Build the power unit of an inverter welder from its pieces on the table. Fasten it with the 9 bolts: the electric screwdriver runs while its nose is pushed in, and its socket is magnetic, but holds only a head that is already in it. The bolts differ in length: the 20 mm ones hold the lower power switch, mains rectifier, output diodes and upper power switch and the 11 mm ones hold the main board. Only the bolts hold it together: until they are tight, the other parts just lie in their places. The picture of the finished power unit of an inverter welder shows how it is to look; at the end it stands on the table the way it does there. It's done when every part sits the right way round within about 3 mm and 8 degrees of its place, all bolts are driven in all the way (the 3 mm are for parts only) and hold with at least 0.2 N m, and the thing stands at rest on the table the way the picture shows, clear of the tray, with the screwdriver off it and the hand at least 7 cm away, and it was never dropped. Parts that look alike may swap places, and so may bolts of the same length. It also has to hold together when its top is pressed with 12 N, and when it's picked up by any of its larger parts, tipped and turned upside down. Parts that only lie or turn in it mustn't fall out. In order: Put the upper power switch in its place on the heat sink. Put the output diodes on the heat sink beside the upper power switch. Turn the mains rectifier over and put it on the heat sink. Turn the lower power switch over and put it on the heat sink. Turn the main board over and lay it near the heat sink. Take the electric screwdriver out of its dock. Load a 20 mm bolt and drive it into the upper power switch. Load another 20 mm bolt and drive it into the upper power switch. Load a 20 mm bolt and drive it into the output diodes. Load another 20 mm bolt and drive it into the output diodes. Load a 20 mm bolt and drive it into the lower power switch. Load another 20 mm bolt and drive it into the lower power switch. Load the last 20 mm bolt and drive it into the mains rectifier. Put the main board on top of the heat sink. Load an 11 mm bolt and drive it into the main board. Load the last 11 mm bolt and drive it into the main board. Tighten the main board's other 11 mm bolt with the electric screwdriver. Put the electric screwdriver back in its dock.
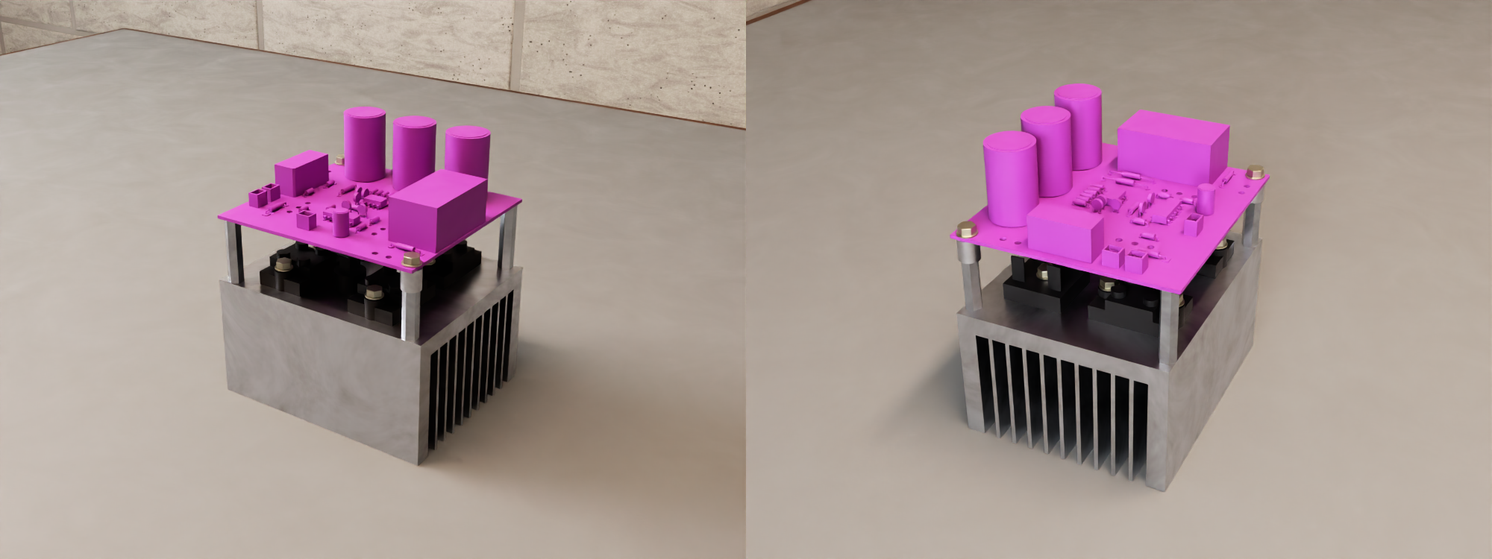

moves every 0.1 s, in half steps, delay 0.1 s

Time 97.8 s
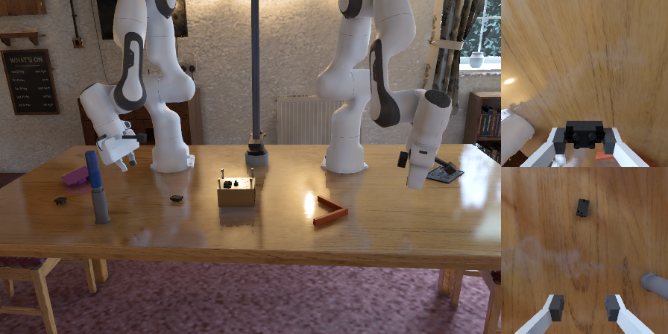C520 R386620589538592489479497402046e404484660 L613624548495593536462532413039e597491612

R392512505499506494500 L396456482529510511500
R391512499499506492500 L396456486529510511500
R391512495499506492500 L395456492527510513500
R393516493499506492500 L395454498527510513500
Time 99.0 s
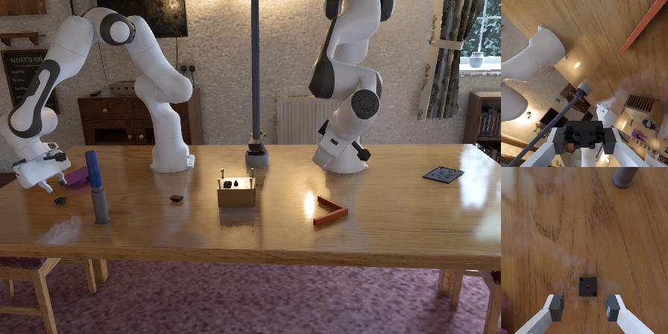C520 R326636585552584484470500405046e376506625 L551592556488554583436559452039e585495605

R482512498 L407472555530506517500
R492504499500502500500 L409486555530504517500
L417496551526502516500
L428504543521502512500e476516480
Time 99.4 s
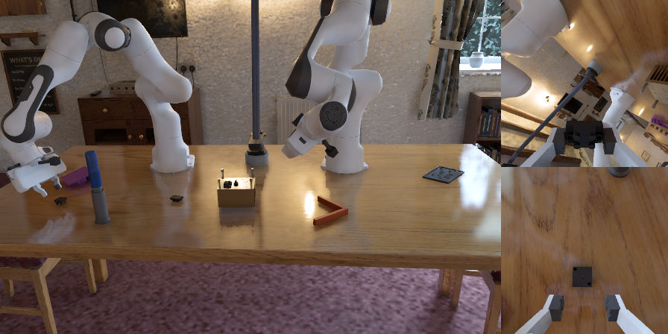C520 R323637584552584483469500405046e374508624 L532588568486535593427560466039e581498601

L447508531517500508500
L466510521513500505500
L481506510506498503500
hold
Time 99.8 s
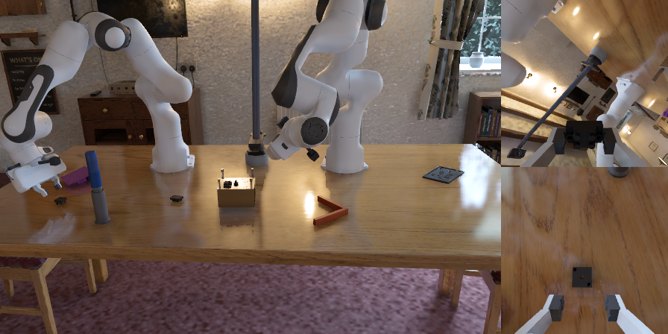C520 R323637584552584483469500405046e374508624 L524590573486526595425560472039e578500598

L498500500500500502500
L500500500
hold
hold
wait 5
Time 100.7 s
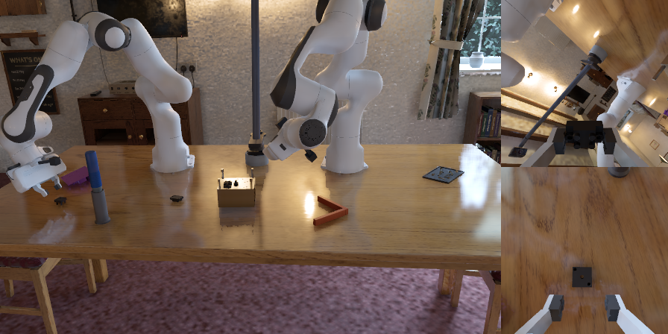C520 R323637584552584483469500405046e374507624 L524590573485526595424559472039e578500598

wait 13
L496498500496500496500
L490492499489498491500
L478492498476496484500
L464500498463492475500
L451514497453488469500
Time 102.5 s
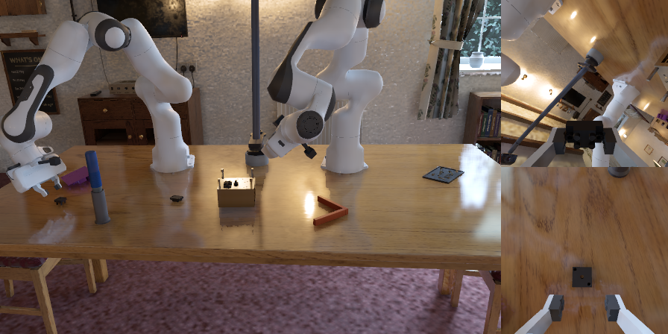C520 R323637584552584483469500405046e374508624 L520589573486538591430562464039e576496605

L447532497446484467500
L445548497443480468500
L443560496443478468500
L443566494441476470500
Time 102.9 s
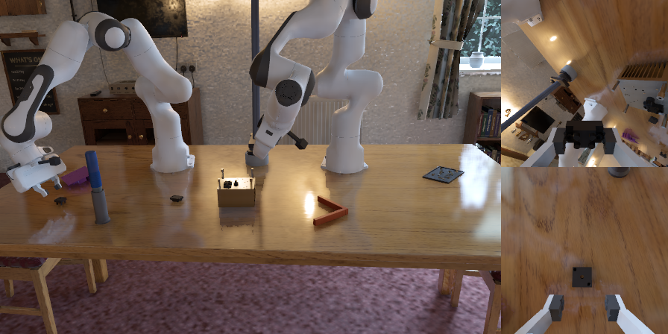C520 R323637584552584483469500405046e374508624 L509597572489572569452557433039e573491616

L443570494439474474500
L445566493440472478500
L445564495442472482500
L449558495448476485500
